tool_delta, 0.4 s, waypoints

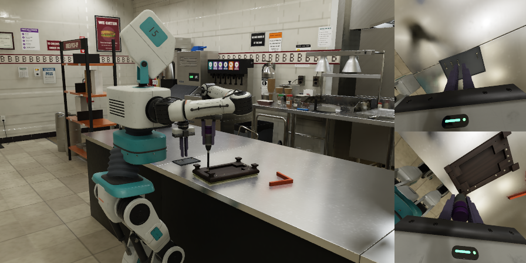R 55 385 1607, 0 100 0, 99 0 -14, 33. L -79 543 1948, 2 100 5, 91 -4 41, 12. Base. Camera 588, 0 20 98, 100 0 0

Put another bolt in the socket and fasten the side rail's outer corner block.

R500500499500500500467 L503495517504496488500 B500500500
